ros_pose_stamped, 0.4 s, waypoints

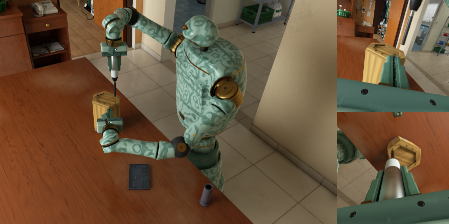R 491 -109 403, 0 0 -100, 99 -17 0, 31. L 550 -3 238, -26 -97 0, -97 26 1, 3. Base. Camera 835 1080 1133, -38 -69 -62, -90 42 9
right_pose: {position: {x: 0.4912, y: -0.1085, z: 0.4031}, orientation: {x: -0.765, y: -0.644, z: -0.001, w: 0.002}}
right_gripper: {position: 0.0306}
left_pose: {position: {x: 0.5498, y: -0.0026, z: 0.2379}, orientation: {x: 0.432, y: -0.559, z: 0.430, w: 0.562}}
left_gripper: {position: 0.0025}
base: {forward: 0.0000, left: 0.0000, turn_left: 0.000}

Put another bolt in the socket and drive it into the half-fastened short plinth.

right_pose: {position: {x: 0.5148, y: -0.1121, z: 0.4379}, orientation: {x: -0.765, y: -0.643, z: -0.001, w: 0.001}}
right_gripper: {position: 0.0000}
left_pose: {position: {x: 0.5372, y: -0.0485, z: 0.2428}, orientation: {x: 0.433, y: -0.559, z: 0.430, w: 0.562}}
left_gripper: {position: 0.0052}
